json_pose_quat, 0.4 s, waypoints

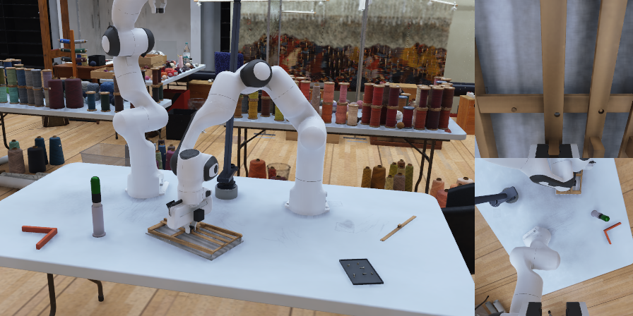R 237 -203 788, 0 0 -100, 91 -42 0, 20. L 445 -25 44, 0 0 -100, -91 42 0, 7. Camera 1976 465 808, -93 -20 -30, -21 98 2
{"right": {"position": [0.237, -0.203, 0.788], "rotation": [0.000, -0.841, -0.541, 0.003], "gripper": 0.020}, "left": {"position": [0.445, -0.025, 0.044], "rotation": [0.002, 0.537, -0.843, -0.002], "gripper": 0.007}}

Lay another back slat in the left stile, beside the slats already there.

{"right": {"rotation": [0.000, -0.842, -0.539, 0.003]}, "left": {"position": [0.445, -0.025, 0.041], "rotation": [0.002, 0.537, -0.843, -0.001], "gripper": 0.000}}
